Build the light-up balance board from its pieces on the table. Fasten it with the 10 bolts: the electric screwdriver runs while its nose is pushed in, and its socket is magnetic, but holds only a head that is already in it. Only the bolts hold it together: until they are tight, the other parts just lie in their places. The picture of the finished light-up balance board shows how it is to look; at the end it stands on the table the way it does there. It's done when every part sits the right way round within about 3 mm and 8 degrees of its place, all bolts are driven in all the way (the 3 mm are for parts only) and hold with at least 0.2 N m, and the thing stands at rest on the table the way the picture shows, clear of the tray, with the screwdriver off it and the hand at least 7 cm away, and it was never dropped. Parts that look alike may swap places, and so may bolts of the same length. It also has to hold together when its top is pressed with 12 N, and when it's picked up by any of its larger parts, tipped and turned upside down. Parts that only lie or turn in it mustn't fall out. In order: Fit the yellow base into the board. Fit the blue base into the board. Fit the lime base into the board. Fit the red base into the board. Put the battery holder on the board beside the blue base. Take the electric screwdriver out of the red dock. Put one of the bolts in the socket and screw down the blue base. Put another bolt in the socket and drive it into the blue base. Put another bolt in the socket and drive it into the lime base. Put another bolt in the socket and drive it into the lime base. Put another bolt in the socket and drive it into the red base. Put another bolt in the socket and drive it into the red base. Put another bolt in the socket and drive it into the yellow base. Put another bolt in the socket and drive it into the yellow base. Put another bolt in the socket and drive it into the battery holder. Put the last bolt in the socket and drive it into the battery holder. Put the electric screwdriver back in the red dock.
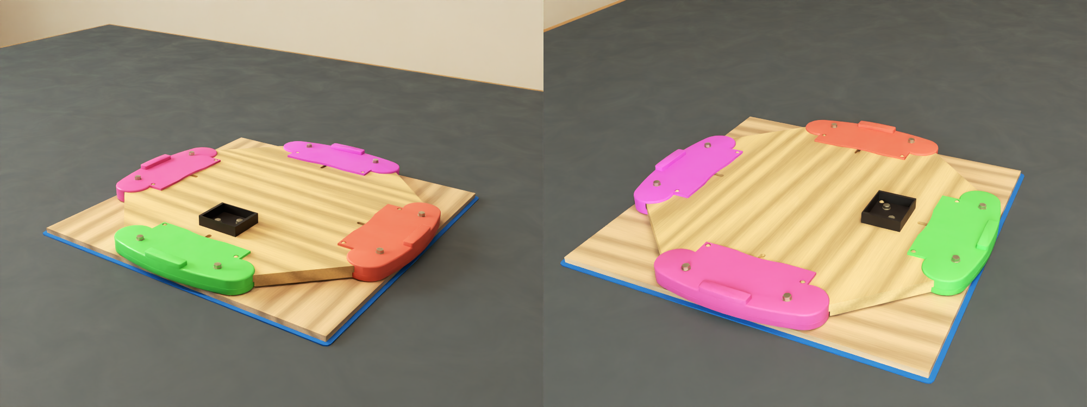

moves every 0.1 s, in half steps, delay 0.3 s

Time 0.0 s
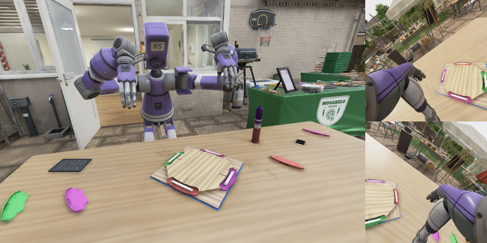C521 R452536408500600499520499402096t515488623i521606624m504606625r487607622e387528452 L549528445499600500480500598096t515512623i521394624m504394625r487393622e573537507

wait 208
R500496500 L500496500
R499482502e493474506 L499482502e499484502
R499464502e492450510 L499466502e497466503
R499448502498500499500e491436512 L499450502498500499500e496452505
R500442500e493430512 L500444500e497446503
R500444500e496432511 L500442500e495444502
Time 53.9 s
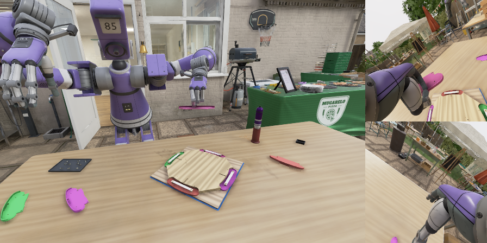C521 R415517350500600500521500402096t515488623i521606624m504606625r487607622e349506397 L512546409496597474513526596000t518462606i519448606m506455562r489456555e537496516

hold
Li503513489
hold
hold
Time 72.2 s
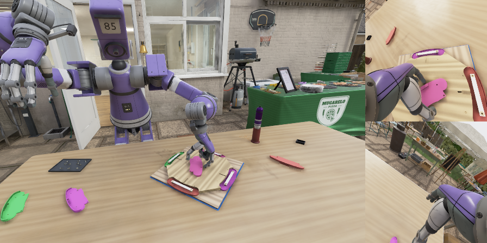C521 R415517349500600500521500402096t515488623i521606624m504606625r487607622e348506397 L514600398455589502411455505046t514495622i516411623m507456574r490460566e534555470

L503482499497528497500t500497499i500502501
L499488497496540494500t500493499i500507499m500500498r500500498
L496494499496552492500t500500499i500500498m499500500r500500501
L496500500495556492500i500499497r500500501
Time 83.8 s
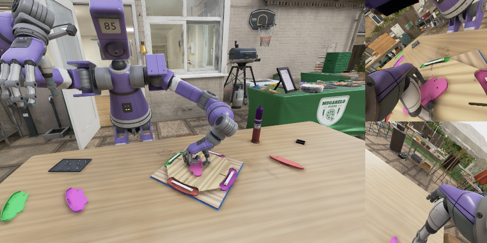C521 R415517350500600499521500402096t515488623i521606624m504606625r487607622e348506397 L513608403494600500600506494037t515489613i515417614m506456574r490460566e534554469

hold
Lt500498498i500501499
L500506500t500495499i501506499m500500499r500500499
L500502500t500489498i501511498m500500497r500500497
Lt501485497i502515496
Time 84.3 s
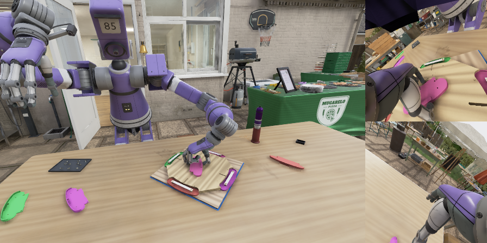C521 R415517350500600499521500402096t515488623i521606624m504606625r487607622e348505397 L513608403494600500600506494037t515489613i515418614m506456574r490460566e533556469

L497502501t501486497m500500497r500500497
Lt501488498m500500497r500500497
Li502512496m500500497
L500502500m500500497r500500497
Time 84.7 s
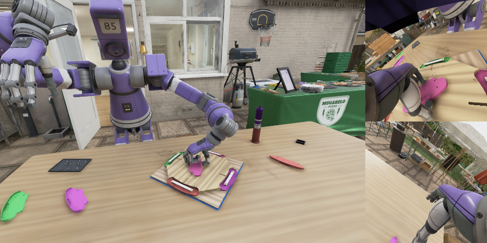C521 R415517349500600500521500402096t515488623i521606624m504606625r487607622e348505397 L513608403494600500600506494028t515483611i516423613m506456571r490460563e533556469

Lm500500497r500499497
Lt501489498m501500497
Lm501500497r500499497
L500504500i501513495m500500497
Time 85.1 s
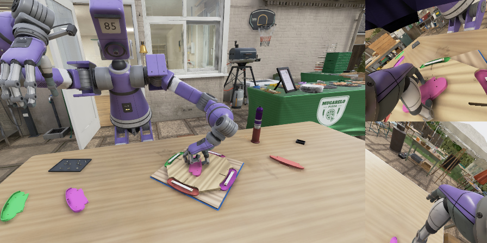C521 R415517350500600499521500402096t515488623i521606624m504606625r487607622e348505397 L513608403494600500600506494028t516483611i516423613m506456568r490459560e533556469

Lr500499498
L500502500m500499498
Lr500499499
Lm500499499
hold
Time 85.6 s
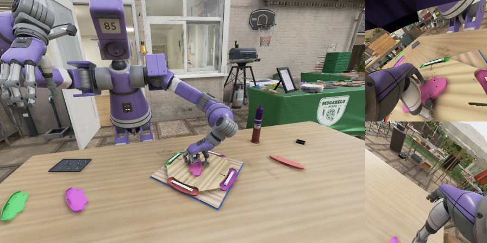C521 R415517350500600500521500402096t515488623i521606624m504606625r487607622e348505397 L513609403494600500600506494029t516483611i516422613m506455563r490457556e533556469

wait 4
Le478538500
hold
Lt500489498
hold
hold
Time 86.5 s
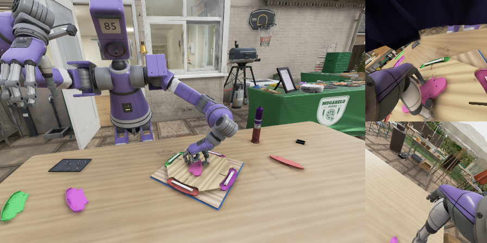C521 R415517349500600500521500402096t515488623i521606624m504606625r487607622e348506397 L513609403493600500600507494029t516483611i515423613m506455563r490457556e530561469

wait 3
L502498501
L502492501500498500500
L502486501500496500500
L503484503499490502500
L508488507499482504500
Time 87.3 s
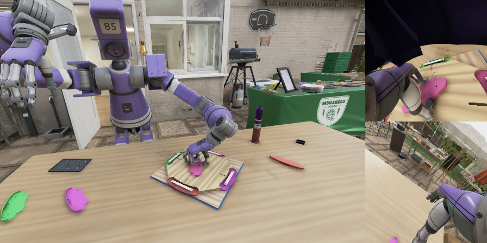C521 R415517349500600500521500402096t515488623i521606624m504606625r487607622e348506397 L513608403494600500600506494029t516483611i515423613m506455563r490457556e530561469

L513494511499476504500
L513498511499472504500
L514498509496470505500
L515500512496468505500
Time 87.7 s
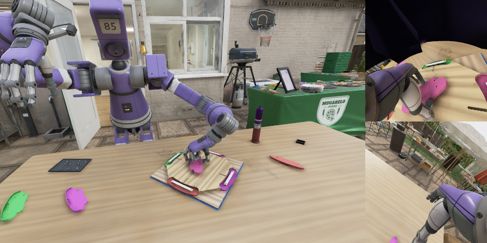C521 R415517349500600500521500402096t515488623i521606624m504606625r487607622e348506397 L514606404492600499600508504029t516483611i515423613m506455563r490457556e532560474

L517500513498466506500
L515500512498466506500t499489498
L515500512498466506500
L515502512498466506500
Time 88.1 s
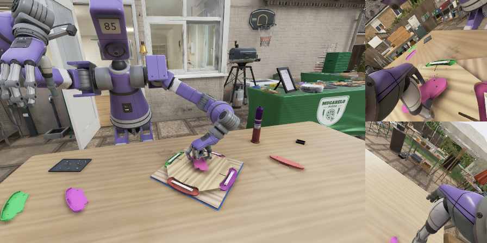C521 R415517349500600500521500402096t515488623i521606624m504606625r487607622e348506397 L517605406490599495596511525029t516483611i515423613m506455563r490457556e535559484

L515502512498468506500
L512502513499468504500
L512502513497466503500
L512502513496468505500
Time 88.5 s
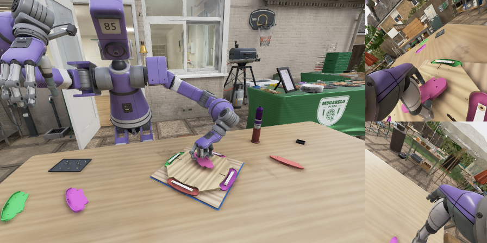C521 R415517350500600500521500402096t515488623i521606624m504606625r487607622e348506397 L520606409487599492587515548029t515483611i515422613m506455563r490457556e536556494

L512500513498470506500
L513500511499472504500e502480535
L510500508499474504500
L508500507499478504500
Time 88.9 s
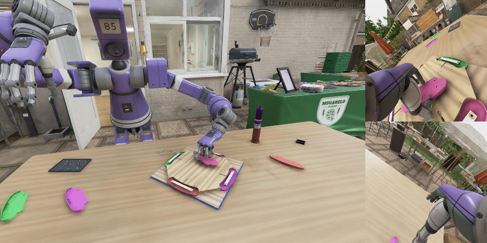C521 R415517350500600500521500402096t515488623i521606624m504606625r487607622e348506397 L522606411487598487573519566029t515483611i515422613m506455563r490457556e537552503

L508502507499484502500
L506502507499488502500
L503502503499492502500
L502500501
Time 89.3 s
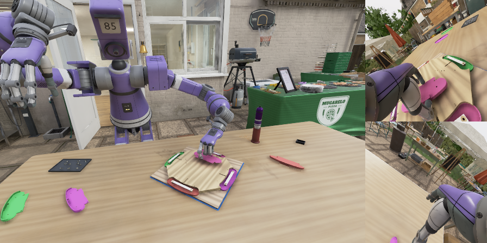C521 R415517350500600500521500402096t515488623i521606624m504606625r487607622e348506397 L524606413487598484561521577029t515483611i515422613m506455563r490457556e537550508

L502500501500498500500
hold
hold
hold
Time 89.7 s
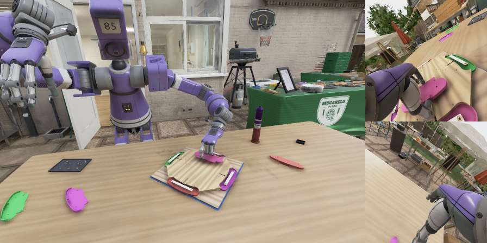C521 R415517350500600500521500402096t515488623i521606624m504606625r487607622e348506397 L525606413487598483556522580029t515483611i515422613m506455563r490457556e536550510

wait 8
Lt501489499
hold
hold
Lt500489498
hold
hold
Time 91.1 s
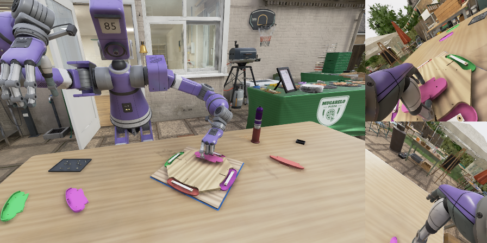C521 R415517350500600500521500402096t515488623i521606624m504606625r487607622e348505397 L526606413487598483555521581029t515483611i515423613m506455563r490457556e536550510

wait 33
L500500504
L505500510
L508500518
L514500526
L515500533499500502500
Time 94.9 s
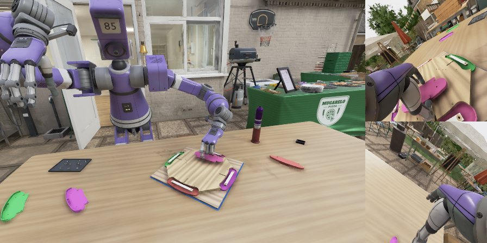C521 R415517349500600500521500402096t515488623i521606624m504606625r487607622e348505397 L526606414487598483555521581029t515483611i515423613m506455563r490457556e536550511

L516498536
L518498539499500502500
L518500537499500502500
L517502534
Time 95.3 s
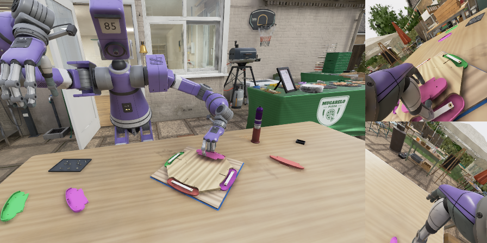C521 R415517350500600500521500402096t515488623i521606624m504606625r487607622e348506397 L529606421486597482555523580029t515483611i515423613m506455563r490457556e533552517

L515502527499500502500e491500518
L510506519
L505512508
L499514502
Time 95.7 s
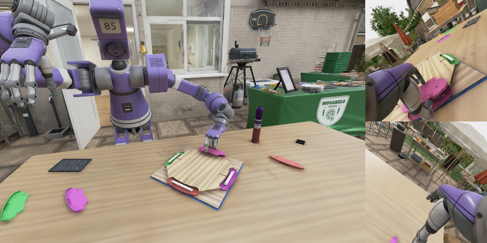C521 R415517350500600500521500402096t515488623i521606624m504606625r487607622e348505397 L532606428485597481555524580029t515483611i515423613m506455563r490457556e530553522

L499512497
L501508498
L500506500
hold
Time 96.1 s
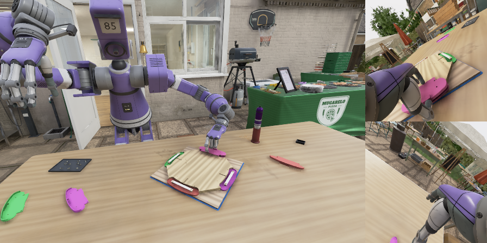C521 R415517349500600500521500402096t515488623i521606624m504606625r487607622e348505397 L533608429485597481555524580029t515483611i515423613m506455563r490457556e530554522

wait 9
L500502500
L501506498500502500500
L501508498
L501506498
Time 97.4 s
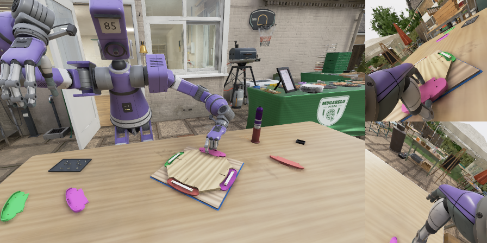C521 R415517350500600500521500402096t515488623i521606624m504606625r487607622e348505397 L533609429485597481555524580029t515483611i515423613m506455563r490457556e530554522

L498506499t500489498
L498504499
hold
L498502499
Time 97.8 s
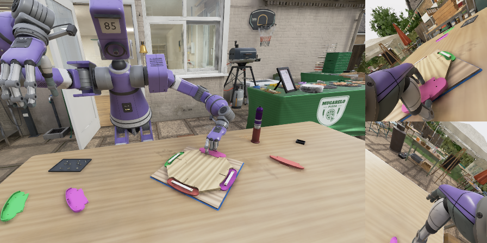C521 R415517350500600499521500402096t515488623i521606624m504606625r487607622e348505397 L533610428485597481555524580029t515483611i515422612m506455563r490457556e530554521

hold
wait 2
Le484532498
hold
hold
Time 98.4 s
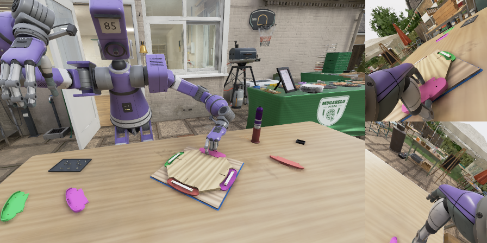C521 R415517350500600500521500402096t515488623i521606624m504606625r487607622e348505397 L533610428485597481555524580029t515483610i515423612m506455563r490457556e530554521

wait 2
Lt500494499i501507498
Lt501500500i500501500
L500498500t500501502i500499502
L502496501t499501503i500498503
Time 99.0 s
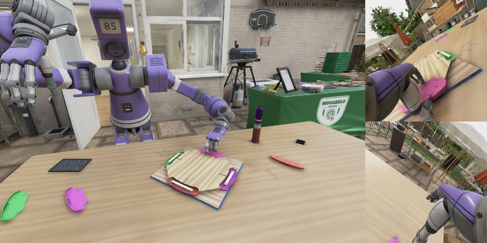C521 R415517350500600499521500402096t515488623i521606624m504606625r487607622e348506397 L533610428485597481555524580029t515483610i515423612m506455563r490457556e528558521

L502494501t499500501i500500501
L502492501t500502503i500499502m500500501
L502490501t501504505i500496504m500501504r500501504
L501490503t501505504i500495504m500501506r500502506
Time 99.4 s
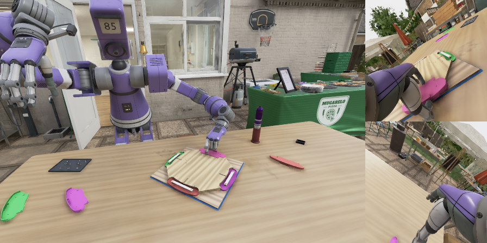C521 R415517350500600500521500402096t515488623i521606624m504606625r487607622e348506397 L533609428485597481555524580031t514484613i515421615m506455563r490457556e528558521

L504488506504500495500t500504502i500496502m500500506r500503507
L511484511511500489500t500504501i500498500m500500506r500501506
L514486514516500487500i500498500m500500505r500500504
L514494514516498485500m500501504r500500503
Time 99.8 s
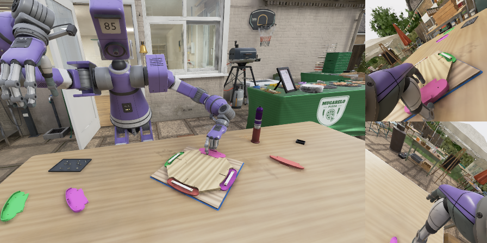C521 R415517350500600500521500402096t515488623i521606624m504606625r487607622e348506397 L533607429486597482556523580038t515489617i515416619m506456568r490459561e528557522

L511502511512498490500
L507504505507500494500
L504504501
hold
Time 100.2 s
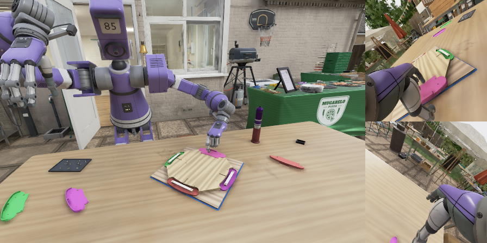C521 R415517350500600500521500402096t515488623i521606624m504606625r487607622e348506397 L536606432495600492556509582041t515492618i515415619m506457574r490460566e531551522

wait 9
L500502500
L500506500
L500508500
L500508500
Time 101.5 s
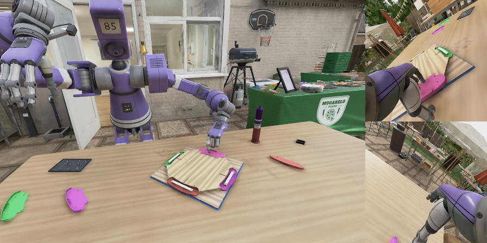C521 R415517350500600500521500402096t515488623i521606624m504606625r487607622e348506397 L537606432496600493557508582041t515492618i515414619m506457574r490460566e531551522

L498506499
L498506499
L500506500500500500500
hold
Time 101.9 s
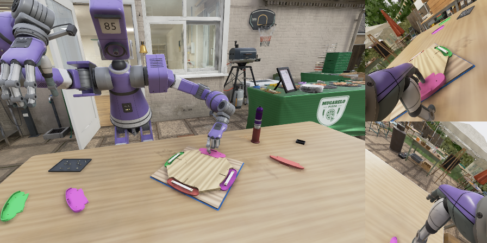C521 R415517350500600500521500402096t515488623i521606624m504606625r487607622e348506397 L537608432496600493557508582041t515492618i515415619m506457574r490460566e531551522

hold
hold
hold
Le490520498
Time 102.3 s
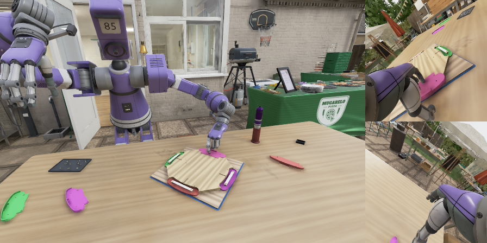C521 R415517350500600500521500402096t515488623i521606624m504606625r487607622e348506397 L537608432496600493557508582041t515492618i515414618m506457574r490460566e531552522

hold
hold
hold
hold
hold
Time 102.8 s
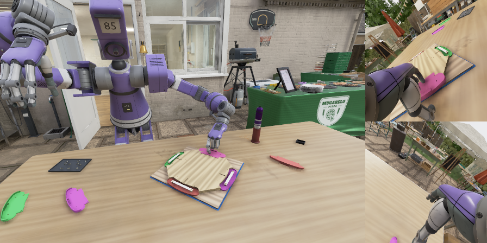C521 R415517350500600499521500402096t515488623i521606624m504606625r487607622e348505397 L537608432496600493557509582041t515492618i515414618m506457574r490460566e530554522

L501504498
Li500500501
L504504501
L505502504
L502504507
L498504506
L493504502i500502500
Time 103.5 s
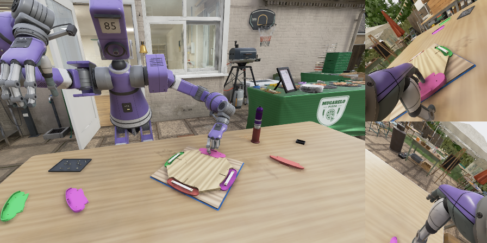C521 R415517350500600500521500402096t515488623i521606624m504606625r487607622e348505397 L537608432496600493557509582042t515492618i515413619m506457574r490460566e530554521

hold
L495504496
L500504496i501501500
L501504496
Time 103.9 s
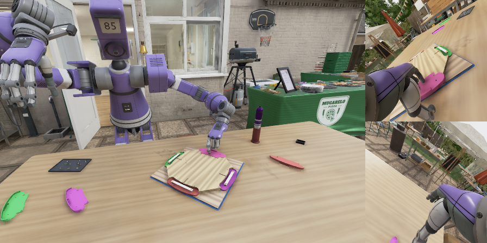C521 R415517350500600500521500402096t515488623i521606624m504606625r487607622e348505397 L536608432496600492557509582041t515492618i514414619m506457574r490460566e529554522

L504504500
L506504502
hold
hold
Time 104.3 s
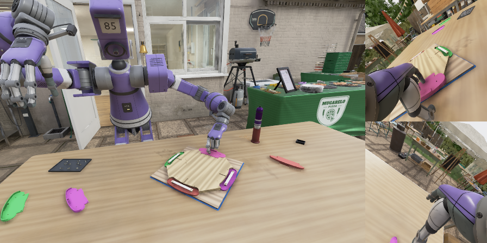C521 R415517350500600499521500402096t515488623i521606624m504606625r487607622e348505397 L536608432496600493557509582040t515492618i515416618m506457574r490460566e530554521

hold
hold
hold
Li499501501
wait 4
Li501500500
hold
